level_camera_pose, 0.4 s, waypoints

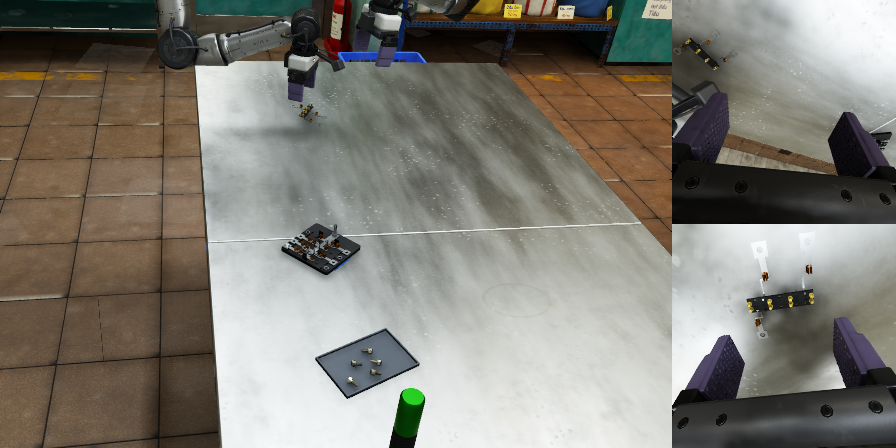R -21 794 1710, 0 100 0, -29 0 -96, 84. L 143 637 1603, -13 99 -7, 49 0 -87, 94. Base. Camera 867, 5 58 81, 100 -9 0
R495699678500600500471500404084 L536659651487599493549500413094 B500500500

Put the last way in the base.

R499709676500600500469500405084
